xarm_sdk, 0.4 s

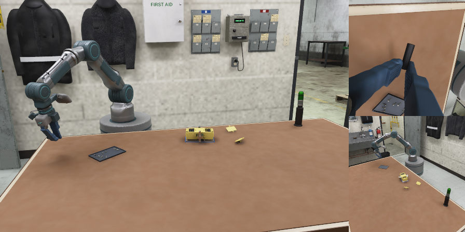R 598 -12 87, -31 -4 -95, -94 -11 31, 11. Base. Camera 1568 975 550, -89 -36 -28, -36 93 -2
arm.set_servo_cartesian([597.6, -12.2, 86.9, 161.8, 0.1, -83.3])
arm.set_gripper_position(105)
base.move(0.0, 0.0, 0.0)

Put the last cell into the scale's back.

arm.set_servo_cartesian([598.2, -13.6, 86.6, 161.8, 0.2, -83.3])
arm.set_gripper_position(60)
base.move(-12.8, 22.0, 0.0)
